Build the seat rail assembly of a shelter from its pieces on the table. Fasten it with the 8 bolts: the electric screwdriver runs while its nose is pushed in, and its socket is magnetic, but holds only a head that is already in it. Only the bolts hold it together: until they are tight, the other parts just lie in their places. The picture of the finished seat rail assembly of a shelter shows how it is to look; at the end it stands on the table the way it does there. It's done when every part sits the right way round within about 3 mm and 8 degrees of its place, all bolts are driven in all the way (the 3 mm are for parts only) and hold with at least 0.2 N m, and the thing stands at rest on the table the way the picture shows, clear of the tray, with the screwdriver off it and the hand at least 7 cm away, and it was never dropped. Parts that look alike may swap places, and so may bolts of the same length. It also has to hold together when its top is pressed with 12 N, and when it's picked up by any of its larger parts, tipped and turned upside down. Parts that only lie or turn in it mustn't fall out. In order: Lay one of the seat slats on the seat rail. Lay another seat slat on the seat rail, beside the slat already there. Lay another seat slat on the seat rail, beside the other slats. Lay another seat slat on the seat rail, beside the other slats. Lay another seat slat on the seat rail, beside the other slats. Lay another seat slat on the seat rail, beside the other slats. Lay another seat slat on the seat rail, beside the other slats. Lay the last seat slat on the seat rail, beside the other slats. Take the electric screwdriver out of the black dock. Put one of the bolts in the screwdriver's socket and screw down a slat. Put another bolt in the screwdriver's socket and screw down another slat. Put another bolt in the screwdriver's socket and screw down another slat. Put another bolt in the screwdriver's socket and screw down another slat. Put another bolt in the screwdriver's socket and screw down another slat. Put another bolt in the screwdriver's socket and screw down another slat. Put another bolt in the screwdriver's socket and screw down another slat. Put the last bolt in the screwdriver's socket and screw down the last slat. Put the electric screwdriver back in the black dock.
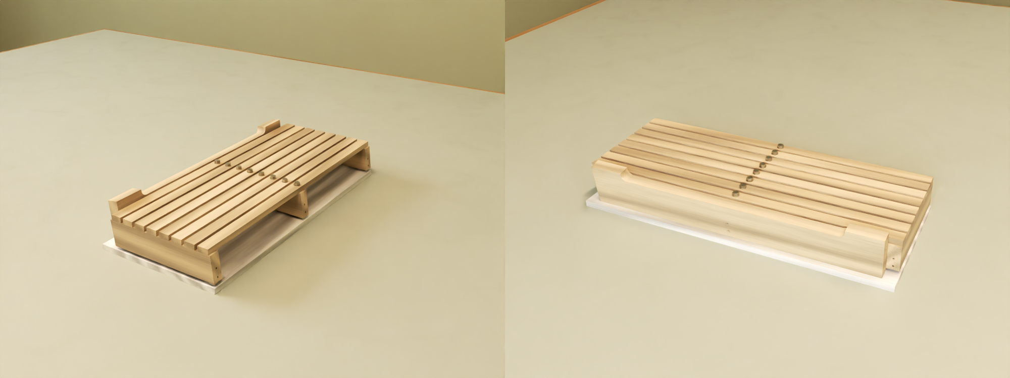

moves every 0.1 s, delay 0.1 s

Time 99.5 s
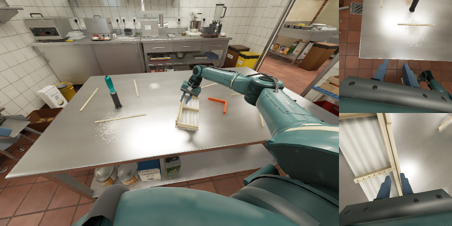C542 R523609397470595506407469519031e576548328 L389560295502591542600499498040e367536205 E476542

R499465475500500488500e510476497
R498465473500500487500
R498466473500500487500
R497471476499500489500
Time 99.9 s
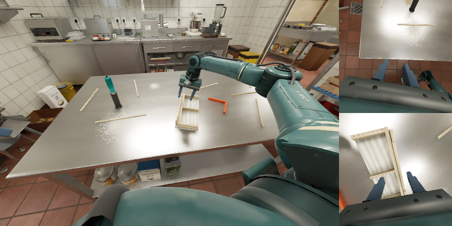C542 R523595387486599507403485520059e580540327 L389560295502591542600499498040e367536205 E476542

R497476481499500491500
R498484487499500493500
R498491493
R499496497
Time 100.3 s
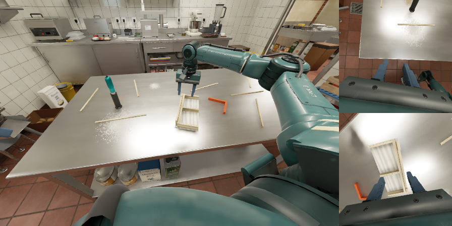C542 R522585379500600507402498520059e579534327 L389560295502591542600499498040e367536205 E476542

R500499499500500500500
R500500500
hold
hold
hold
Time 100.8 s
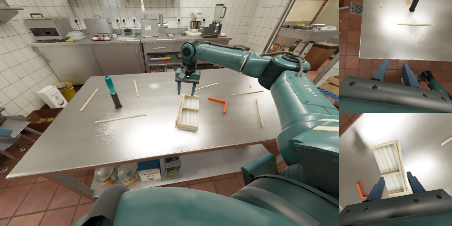C542 R521584378501600507402499520059e579534327 L389560295502591542600499498040e367536205 E476542

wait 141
B504500497
B515498488
B531496476
B543494467
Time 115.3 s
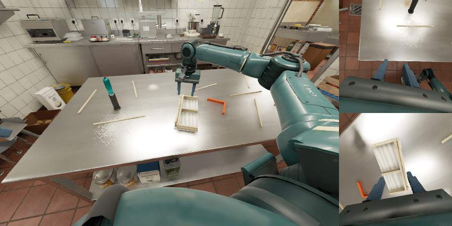C542 R521583378501600507402499520059e578534327 L389560295502591542600499498040e368536203 E476542

B547494464
B541494468
B527496478
hold
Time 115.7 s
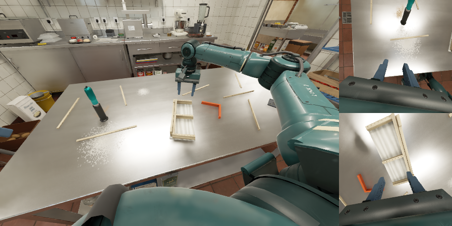C542 R521584378501600506402499520059e579534326 L389560295502591541600499498040e368536201 E476542

hold
hold
hold
hold
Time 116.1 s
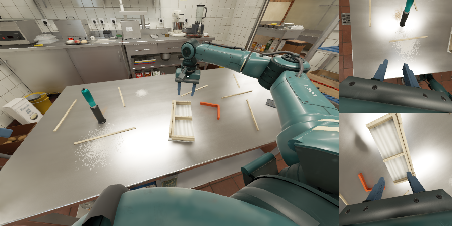C542 R521583378501600507402499520059e579534328 L389560295502591542600499498040e367536205 E476542

hold
hold
hold
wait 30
R500499499500499500480 L501501500500501500490
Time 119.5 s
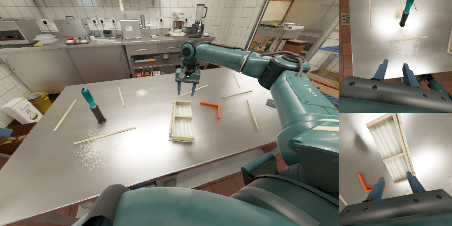C542 R521584378501600507402499520059e579534327 L389560295502591542600499498040e367536205 E476542

R501496496501495501500 L503505502499504502500
R501492492503490502500 L506512504497508504500
R502486486505482504500 L511520507494515506500
R503481480506475505500 L515528510492521508500
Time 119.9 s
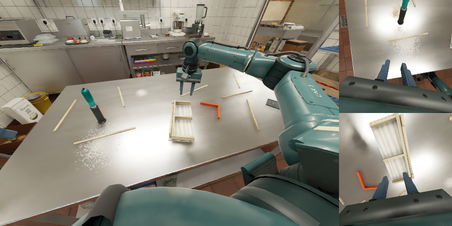C542 R521581376498600509401497510039e581534326 L390563296502592539599503489030e367537206 E476542

R504475476508469506500 L519534512490526509500
R503473474510467506500 L522538512489530510500
R503472473512466505500 L523539512489532509500
R503473474513467504500 L523539512489532508500
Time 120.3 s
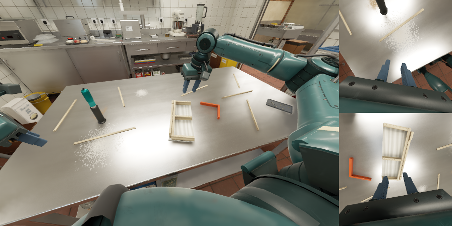C542 R523571365483597519407491464039e594533319 L399578301501597524586511450030e367539219 E476542

R503475476513470503500 L523538512489532506500e509507538
R503479479511475502500 L523536512489531505500
R502486485508483501500 L521532511490528503500
R501492491505490501500 L517527510492523502500
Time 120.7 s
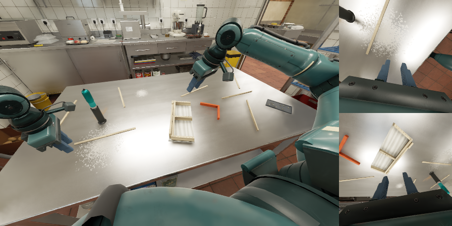C542 R524562357471592526427497431039e604534310 L408593306501600509558507419030e371544235 E476542

R500496496502495500500 L511519507495516501500
L507511504497510501500
L503505502
hold
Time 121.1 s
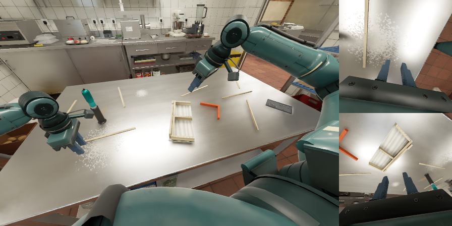C542 R524560354468591527435500424039e606534308 L413602309499600500534500406030e375547244 E476542

hold
hold
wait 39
L500500500500500500496
L501502503
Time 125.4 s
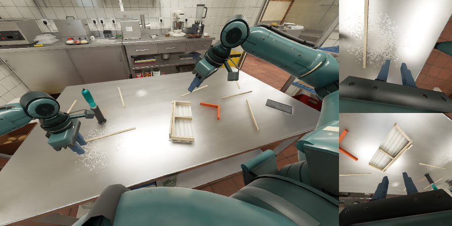C542 R524560354468591527434500425039e606534308 L413602309499600500534500406030e375547244 E476542

L501504507
L502509515
L503514524
L504518531
